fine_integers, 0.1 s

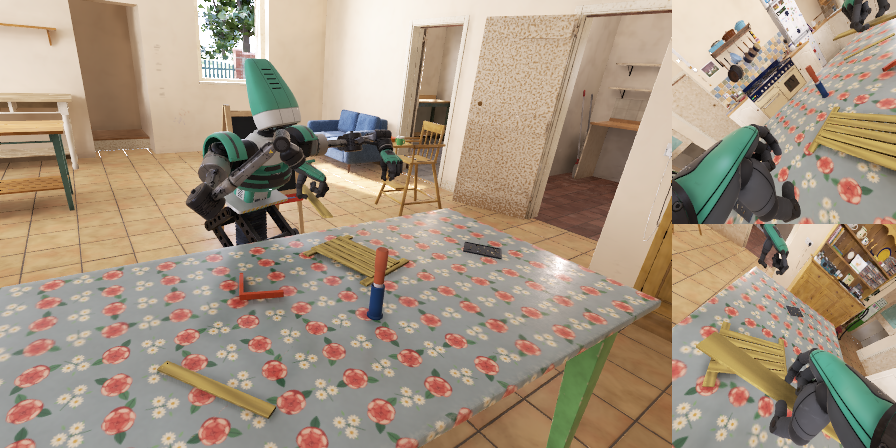R 530 -190 1022, 0 0 -100, 50 87 0, 15, tips 17 26 107, 17 67 107, 7 45 63, -10 43 56, -22 41 51. L 550 240 1007, 21 -16 -96, -79 55 -26, 25, tips 16 -19 106, 17 -74 107, 6 -43 74, -10 -40 66, -21 -39 60. Base. Camera 1317 -1054 1424, -57 73 -38, 77 64 6
52986,-19044,102151,-8146,-30305,17,1466,1663,2594,10671,1732,6658,10738,655,4462,6289,-993,4345,5574,-2171,4137,5066,55049,23982,100666,-13922,26598,-3635,2478,1617,-1902,10632,1661,-7433,10747,621,-4326,7420,-973,-4011,6576,-2104,-3893,5978,0,0,0

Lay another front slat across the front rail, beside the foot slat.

52835,-19150,102244,-8149,-30324,-6,10,1638,3005,10437,1822,5975,10440,657,4439,6298,-1005,4371,5553,-2123,4097,5141,54887,23869,100804,-13910,26573,-3630,2452,1582,-1945,10630,1659,-7438,10742,623,-4327,7431,-975,-4015,6578,-2078,-3918,5897,1752,2635,-380
